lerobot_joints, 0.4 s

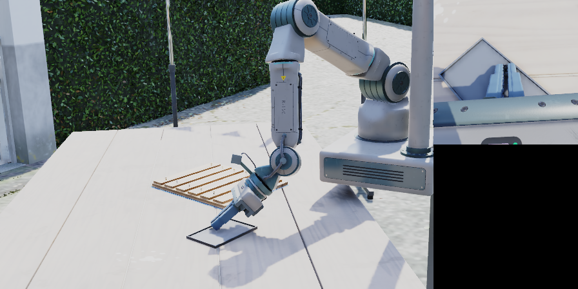R joints -64 55 16 112 -127 49 -25, 300 539 18, 62 44 -65, 58 -81 0, 6. Torso joints 504. Base. Camera -453 1706 574, 52 -82 -25, -85 -53 -4
{"j1.pos": -64.1, "j2.pos": 54.6, "j3.pos": 15.6, "j4.pos": 112.2, "j5.pos": -127.3, "j6.pos": 49.0, "j7.pos": -24.9, "grip.pos": 5, "t1.pos": 504.0, "forward.pos": 0.0, "left.pos": 0.0, "turn_left.pos": 0.0}

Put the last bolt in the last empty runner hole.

{"j1.pos": -63.3, "j2.pos": 49.7, "j3.pos": 16.0, "j4.pos": 114.2, "j5.pos": -124.1, "j6.pos": 45.7, "j7.pos": -28.2, "grip.pos": 0, "t1.pos": 504.1, "forward.pos": 0.0, "left.pos": 0.0, "turn_left.pos": 0.0}
